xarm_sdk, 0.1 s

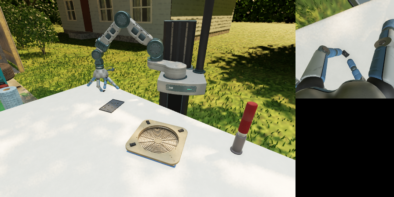R 48 -542 25, 0 0 -100, 100 -3 0, 30, tips 0 -25 157, 124 0 138, 0 24 157, -124 0 138. Base. Camera 1071 27 523, -87 -18 -47, -20 98 0
arm.set_servo_cartesian([47.6, -541.7, 25.2, -179.9, 0.0, 88.2])
arm.set_gripper_position(158)
arm.move_thumb(0.0, -24.6, 157.5)
arm.move_index(123.9, 0.0, 138.2)
arm.move_middle(0.0, 24.3, 157.5)
arm.move_ring(-124.0, 0.0, 138.2)
base.move(0.0, 0.0, 0.0)

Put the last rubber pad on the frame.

arm.set_servo_cartesian([47.3, -542.0, 21.6, -180.0, 0.1, 88.2])
arm.set_gripper_position(161)
arm.move_thumb(0.0, -24.9, 157.5)
arm.move_index(123.6, 0.0, 138.3)
arm.move_middle(0.0, 24.9, 157.4)
arm.move_ring(-124.6, 0.0, 138.3)
